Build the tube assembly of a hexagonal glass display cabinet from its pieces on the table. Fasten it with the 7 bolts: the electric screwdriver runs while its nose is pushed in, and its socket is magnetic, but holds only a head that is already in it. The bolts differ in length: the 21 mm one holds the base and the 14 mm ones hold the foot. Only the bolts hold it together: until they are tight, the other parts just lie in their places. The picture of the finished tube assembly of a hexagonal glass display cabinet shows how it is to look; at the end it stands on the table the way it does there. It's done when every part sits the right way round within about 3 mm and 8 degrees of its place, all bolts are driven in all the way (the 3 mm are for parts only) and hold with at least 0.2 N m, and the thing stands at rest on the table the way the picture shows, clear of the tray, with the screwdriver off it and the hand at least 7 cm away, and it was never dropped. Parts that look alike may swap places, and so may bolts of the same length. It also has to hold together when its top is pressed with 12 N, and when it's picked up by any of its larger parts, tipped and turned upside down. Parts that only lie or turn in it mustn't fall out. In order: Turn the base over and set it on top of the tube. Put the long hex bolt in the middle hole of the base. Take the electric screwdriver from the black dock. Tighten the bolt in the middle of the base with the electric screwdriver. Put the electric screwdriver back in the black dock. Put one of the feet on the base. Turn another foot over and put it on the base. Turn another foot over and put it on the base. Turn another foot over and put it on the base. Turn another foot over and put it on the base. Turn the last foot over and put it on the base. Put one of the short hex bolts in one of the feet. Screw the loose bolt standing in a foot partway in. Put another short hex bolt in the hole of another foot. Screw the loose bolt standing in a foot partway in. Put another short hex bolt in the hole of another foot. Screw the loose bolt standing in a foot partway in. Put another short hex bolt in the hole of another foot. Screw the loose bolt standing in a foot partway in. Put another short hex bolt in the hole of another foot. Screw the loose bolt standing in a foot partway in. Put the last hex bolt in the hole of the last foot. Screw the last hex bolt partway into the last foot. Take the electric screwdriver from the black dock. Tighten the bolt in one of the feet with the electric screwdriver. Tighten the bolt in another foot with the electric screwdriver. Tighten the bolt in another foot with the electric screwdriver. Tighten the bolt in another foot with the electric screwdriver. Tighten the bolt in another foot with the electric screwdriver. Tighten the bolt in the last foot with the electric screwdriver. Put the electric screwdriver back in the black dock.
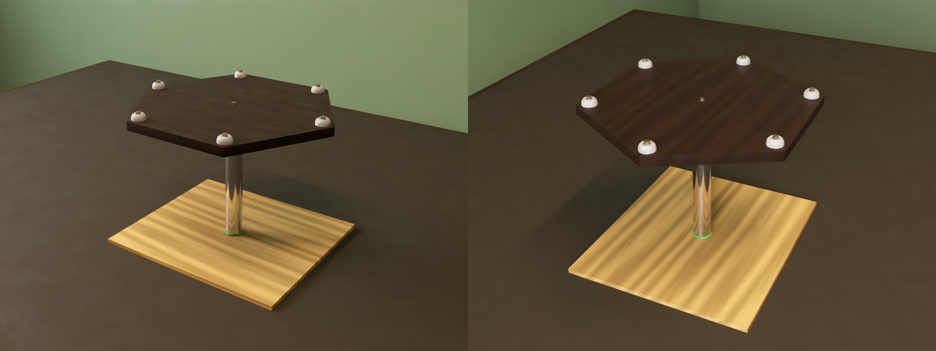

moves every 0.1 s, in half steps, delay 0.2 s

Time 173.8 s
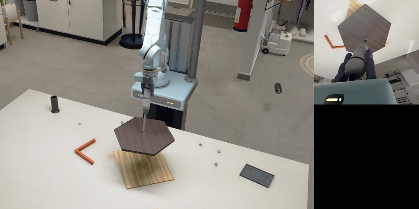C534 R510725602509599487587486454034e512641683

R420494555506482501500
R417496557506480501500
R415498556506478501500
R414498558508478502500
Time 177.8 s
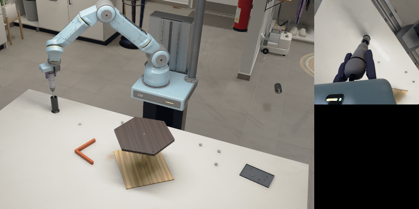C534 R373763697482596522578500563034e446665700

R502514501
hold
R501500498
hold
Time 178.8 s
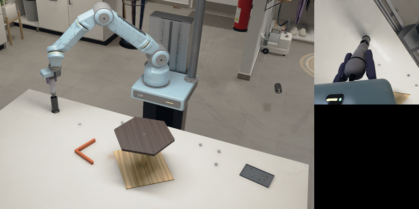C534 R373770697482596522578500563034e444668699

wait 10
R500498500
R500500500
R500502500
R500502500
R497504501
R497506501500498500500
R500508500
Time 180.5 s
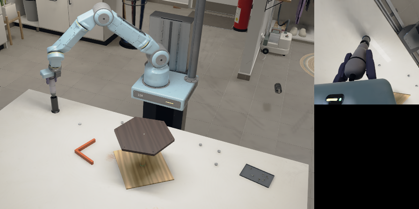C534 R373771697482596522577500563034e444669699

R501508498
R500508500
R500508500
R500508500
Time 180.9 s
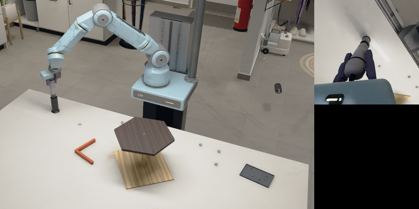C534 R373773697482596522577500564034e443670698

R500508500
R499506502
R497506501
R497506501
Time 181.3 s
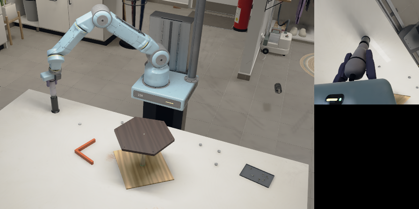C534 R373775697482596522577499564034e442671698

R500498500500500500500
R497498501
hold
hold
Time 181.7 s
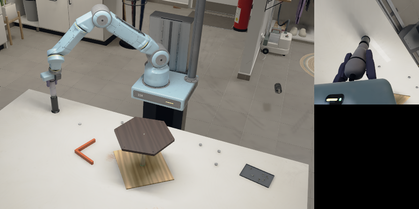C534 R373775697483596522577499564034e442671699

hold
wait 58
R499500502501500503514
hold
R500502500
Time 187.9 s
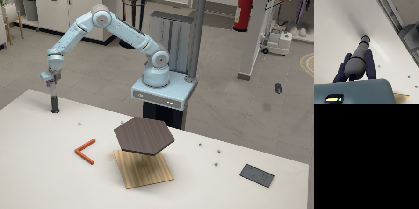C534 R373775697483596521577499564035e442671699

hold
R500500500500502500500
R502498501
R504494505
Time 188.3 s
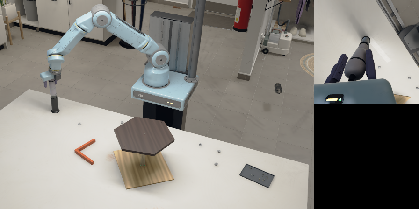C534 R373775697482596522577500564048e442671699

R506480506
R503462504
R502452501
R502452501
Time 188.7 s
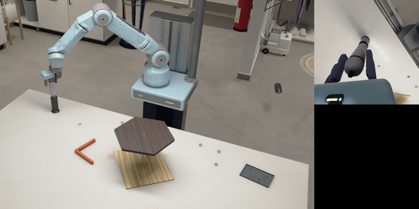C534 R374772698482596522577500563048e443670699

R502464501
R499474497500500500480
R503480490
R508476477498500499500
